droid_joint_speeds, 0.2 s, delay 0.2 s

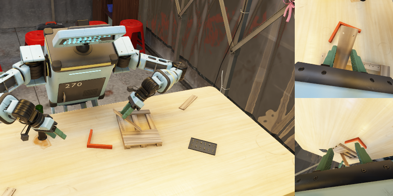R joints 110 57 -67 99 115 -80 91, 521 -221 212, -1 61 -79, -77 -51 -39, 58. L joints 96 66 -66 133 103 -59 136, 382 145 152, 0 -67 -74, -97 17 -15, 38. Torso joints 357. Base. Camera 1660 -401 1150, -75 40 -54, 42 90 9

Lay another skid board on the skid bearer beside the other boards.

[0.15, -0.14, -0.25, -0.39, -0.72, -0.53, -0.45, 0.48, 0.06, -0.42, -0.44, 0.06, -0.71, -0.97, 0.54, 1.00, 0.002, 0.000, 0.000, 0.00]
